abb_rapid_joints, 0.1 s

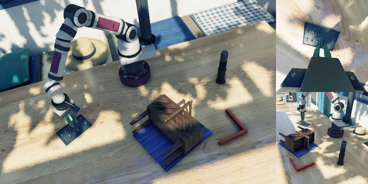R joints 53 41 99 -16 48 78, 249 -341 63, -3 -1 -100, -63 78 1, 13. Camera 971 -83 947, -67 5 -74, 24 96 -14
MoveAbsJ [52.9,40.7,98.5,-15.7,47.8,77.8], vmax, fine, tool0;
g_MoveTo 13.0;

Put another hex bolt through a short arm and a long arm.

MoveAbsJ [60.6,44.7,95.9,-7.9,45.0,78.5], vmax, fine, tool0;
